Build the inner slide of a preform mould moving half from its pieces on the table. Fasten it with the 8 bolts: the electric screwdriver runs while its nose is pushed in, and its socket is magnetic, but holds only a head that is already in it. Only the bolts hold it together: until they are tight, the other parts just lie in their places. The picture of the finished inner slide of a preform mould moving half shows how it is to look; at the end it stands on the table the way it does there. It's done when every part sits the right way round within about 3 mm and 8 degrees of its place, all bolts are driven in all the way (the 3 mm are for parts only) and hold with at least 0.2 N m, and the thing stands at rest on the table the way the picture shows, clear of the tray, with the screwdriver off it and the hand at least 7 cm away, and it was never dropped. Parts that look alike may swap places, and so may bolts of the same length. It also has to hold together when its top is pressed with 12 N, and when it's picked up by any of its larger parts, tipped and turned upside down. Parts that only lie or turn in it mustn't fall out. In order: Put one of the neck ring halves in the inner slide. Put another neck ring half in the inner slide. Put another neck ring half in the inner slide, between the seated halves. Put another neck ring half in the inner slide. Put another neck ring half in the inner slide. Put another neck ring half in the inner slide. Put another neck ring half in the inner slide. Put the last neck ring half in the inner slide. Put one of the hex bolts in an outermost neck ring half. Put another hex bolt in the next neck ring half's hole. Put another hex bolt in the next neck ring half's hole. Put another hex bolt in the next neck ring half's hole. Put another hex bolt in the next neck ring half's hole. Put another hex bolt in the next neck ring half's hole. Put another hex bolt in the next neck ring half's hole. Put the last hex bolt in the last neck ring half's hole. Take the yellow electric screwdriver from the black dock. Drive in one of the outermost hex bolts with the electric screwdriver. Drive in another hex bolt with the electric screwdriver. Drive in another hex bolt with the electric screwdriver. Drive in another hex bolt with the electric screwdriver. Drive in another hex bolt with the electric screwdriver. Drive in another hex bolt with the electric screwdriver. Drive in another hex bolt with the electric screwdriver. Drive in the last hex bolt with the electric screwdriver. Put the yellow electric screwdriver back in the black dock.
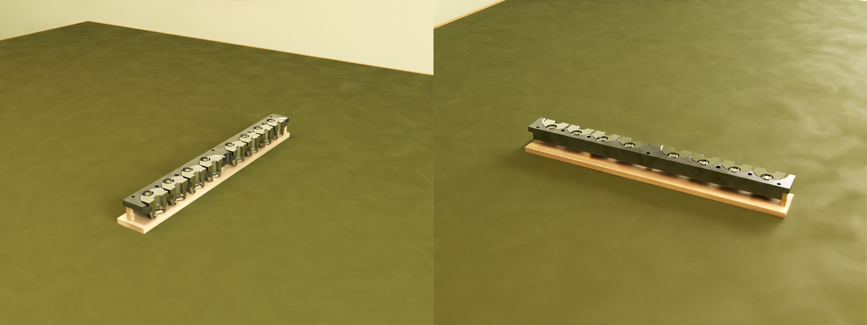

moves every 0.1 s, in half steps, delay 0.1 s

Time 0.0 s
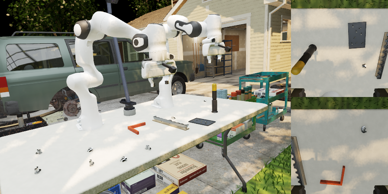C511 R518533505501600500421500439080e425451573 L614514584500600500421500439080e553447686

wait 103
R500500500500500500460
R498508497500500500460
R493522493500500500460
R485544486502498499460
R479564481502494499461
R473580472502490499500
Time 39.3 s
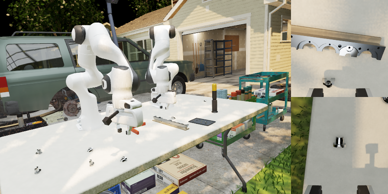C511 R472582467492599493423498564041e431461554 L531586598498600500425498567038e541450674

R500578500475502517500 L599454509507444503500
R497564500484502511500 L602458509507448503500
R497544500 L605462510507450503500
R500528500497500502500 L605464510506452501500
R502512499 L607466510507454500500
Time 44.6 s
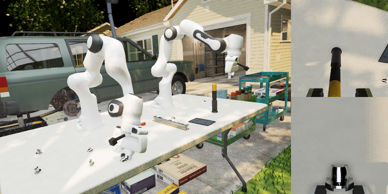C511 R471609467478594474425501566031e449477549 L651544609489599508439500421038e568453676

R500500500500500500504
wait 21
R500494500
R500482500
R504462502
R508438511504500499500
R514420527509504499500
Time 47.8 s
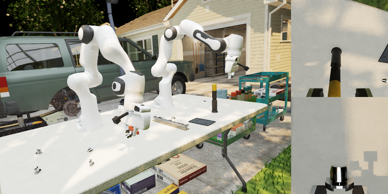C511 R479584482483598494429492570031e436461559 L651544609489599508439499421038e568453676

R544452591536506485500
R547456594535506483500
R549460595533506481500
R551466596533506481500
R552474598532506480500
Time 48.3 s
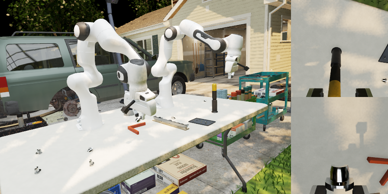C511 R491572506497597523431481570031e428454567 L651544609489599508439500421038e568453676

R550480599531504478500
R550484599530504477500
R552488598529506475500
R552494598528506473500
R550500599526506472500
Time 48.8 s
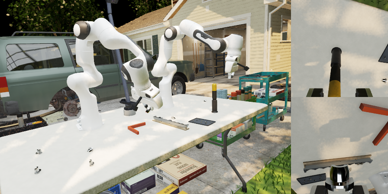C511 R504567531518587547429478567031e425451572 L651544609489599508439500421038e568453676

R550508599526508472500
R552514598525510470500
R552520595523510467500
R551526594522512465500
R548536593521514463500
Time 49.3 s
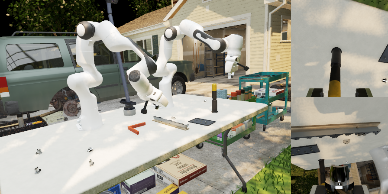C511 R517570556543567561429483568031e428452575 L651544609489599508439500421038e568453676

R546544590518518460500
R543552585517520461500
R540558574512520465500
R533562560509518471500
R522564541506512481500
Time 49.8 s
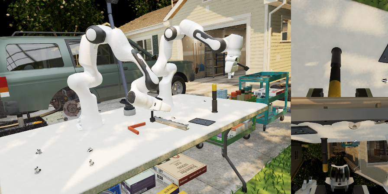C511 R529583578569541559436497577031e440458571 L651544609489599508439500421038e568453676

R512560524502508489500
R505544511
R501528504502502499500
hold
R499504498
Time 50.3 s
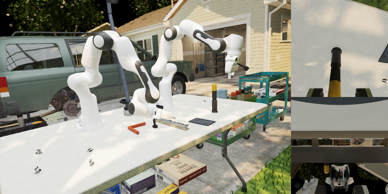C511 R531594582575534557440499580031e450467565 L651544609489599508439500421038e568453676

hold
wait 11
R503502500
R506502505
R510506510
R512510511502500499500
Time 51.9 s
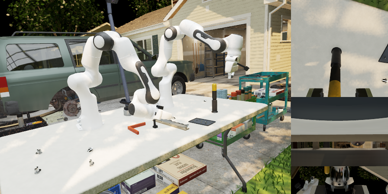C511 R532595583575534557440499580031e450468565 L651544609489599508439500421038e568453676

R510514508
R505518504
R500518500
R499514498
R499508498
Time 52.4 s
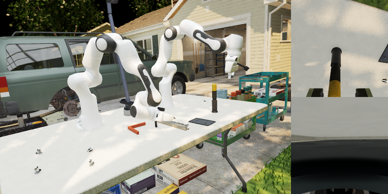C511 R534598584575533557440499580031e454471564 L651544609489599508439500421038e568453676

R497506500
R498504497
R498502497
hold
hold
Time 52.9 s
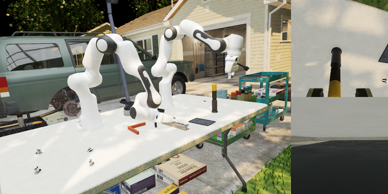C511 R533600584575533557440499580031e454472563 L651544609489599508439500421038e568453676

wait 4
R500500500500498500514
R500500500500498500507
hold
hold
hold
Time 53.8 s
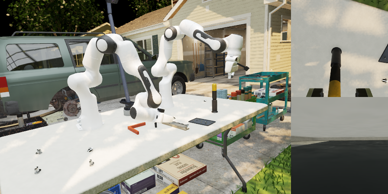C511 R533600584575533558439499579038e454472563 L651544609489599508439500421038e568453676

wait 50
R500492500
R500478500500500500507
R493454493
R482434485
R463432468496500501500
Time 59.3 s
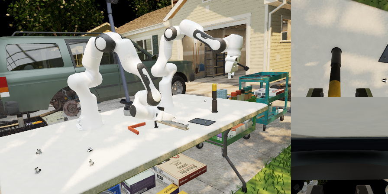C511 R532595583575533558439499579045e451469564 L650544609489599508439500421038e568453676

R441444454492498506500 L500500500
R427460441490498510500
R422470435488498511500
R420482434486498512500
R418486433486498515500
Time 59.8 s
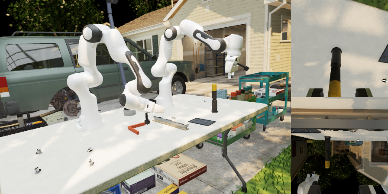C511 R517582571572541555439502579045e435455571 L651544609488599508439499421038e568453676

R417490434485496518500
R417492434485496518500
R417494431484498519500
R417496431484498519500
R417496431482498520500
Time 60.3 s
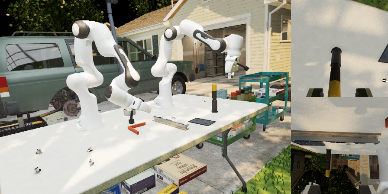C511 R496579553564558550437503578045e421449575 L651544609489599508439500421038e568453676

R415498431482498520500
R415498431482496523500
R415498431480496524500
R417498431480498524500
R416500432480498527500
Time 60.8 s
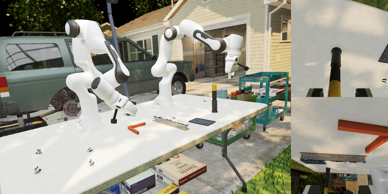C511 R474578536551576540435504576045e412447579 L651544609489599508439500421038e568453676

R414498433478498528500
R415496431478496528500
R415496431478496528500
R415496428478498528500
R416492429480498527500
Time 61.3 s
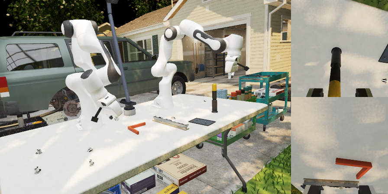C511 R452577518531592526432502574045e406446581 L651544609489599508439500421038e568453676

R418492433483498521500
R428490443487498516500
R441492454492500510500
R458492464495500506500
R469496473
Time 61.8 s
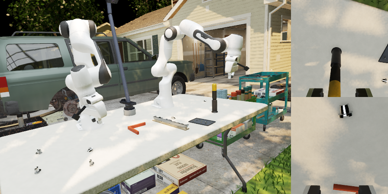C511 R433574502516598514431501573045e403446580 L651544609489599508439500421038e568453676

R481498484
hold
hold
hold
hold
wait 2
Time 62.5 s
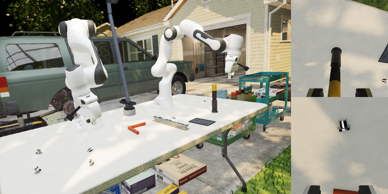C511 R428574498514598512431501572045e403446578 L651544609489599508439500421038e568453676

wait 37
R502502499499500498497
R505512497498498494507
R510520493492496489500
R519524482482494478500
R525524473474492474500
R519526472468494479500
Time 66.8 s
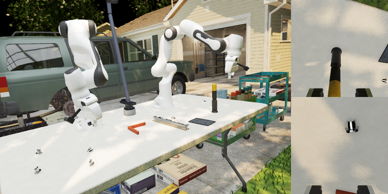C511 R431577496523597507430512570042e405447575 L651544609489599508439500421038e568453676

R512524472465498488500
R503526476466500500500
R495528482470500509500
R489528491473502517500
R483528497477502523500
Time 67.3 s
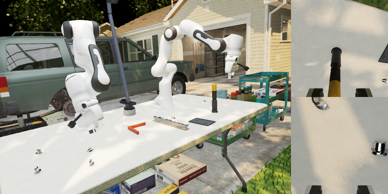C511 R433584490530593480429536560042e412450567 L650544609489599508439500421038e568453676

R481528504484502526500
R481528511489502530500
R484528519494502533500
R484530526501502536500
R481532533505502538500
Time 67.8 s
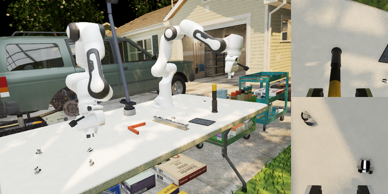C511 R428591492507594466422526556042e423455559 L651544609489599508439500421038e568453676

R484532536506502537500
R491532529508500529500
R495530518505500518500
R496528508504500509500
R500520503 L500500500
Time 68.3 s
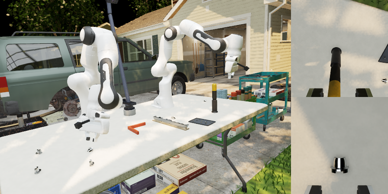C511 R424599499481594471418501558042e440464557 L650544609489599508439500421038e568453676

R499510498
hold
hold
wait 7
R500502500
R502508499
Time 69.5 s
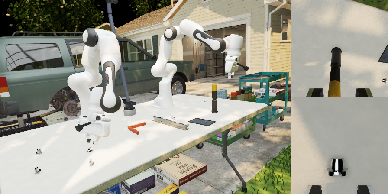C511 R424601500480594472418500558042e443467556 L651544609489599508439500421038e568453676

R503516498
R503526498
R500530497
R500526497
R502516499
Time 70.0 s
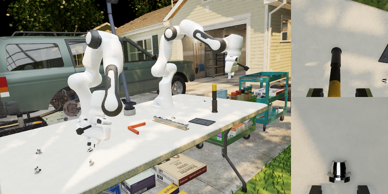C511 R425606499480594472418500558042e447471555 L650544609489599508439500421038e568453676

R501510502
R500506500
hold
hold
hold
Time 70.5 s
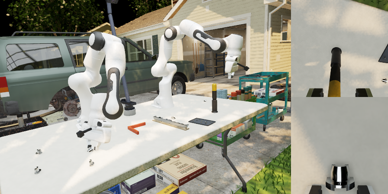C511 R425609499480594472418500558042e450473555 L651544609489599508439500421038e568453676

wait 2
R500500500500500500495
hold
R500500500500500500495
R500500500500500500495
hold
R500500500500500500495
hold
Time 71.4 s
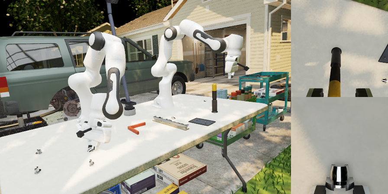C511 R425609499480594472418500558032e450473555 L650544609489599508439500421038e568453676

hold
hold
R500500500500500500495
hold
R500500500500500500504
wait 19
R500498500
R500486500
R500470503
R502452510499500496500
R509442520500500490500
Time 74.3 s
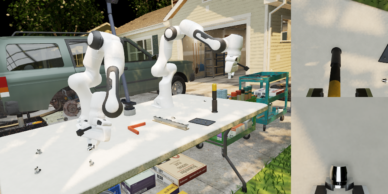C511 R425606499480594472418500557030e448471556 L650544609489599508439500421038e568453676

R524448544501502477500
R537464570505502465500
R552478588509502457500e413444539
R561484594512502458500
R566488593515502458500
